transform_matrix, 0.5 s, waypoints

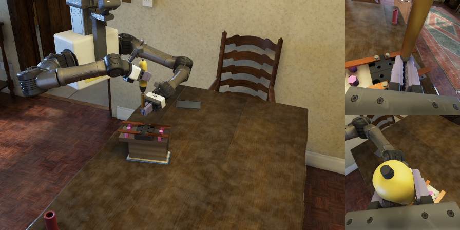R 533 -109 407, 15 87 -47, 98 -17 0, 35. L 530 -108 223, 9 -97 -24, -100 -9 0, 5. Base. Camera 1515 -1132 1046, -54 67 -51, 77 64 4
right matrix: 0.079 0.985 0.154 0.533 0.462 -0.173 0.870 -0.109 0.883 0.002 -0.469 0.407; gripper: 0.035
left matrix: 0.025 -0.996 0.086 0.530 -0.234 -0.089 -0.968 -0.108 0.972 0.004 -0.236 0.223; gripper: 0.005
base: 0.000 0.000 0.000

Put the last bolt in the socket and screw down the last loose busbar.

right matrix: 0.079 0.985 0.154 0.534 0.464 -0.173 0.869 -0.109 0.883 0.003 -0.470 0.406; gripper: 0.020
left matrix: 0.024 -0.996 0.086 0.531 -0.230 -0.089 -0.969 -0.108 0.973 0.004 -0.231 0.229; gripper: 0.000
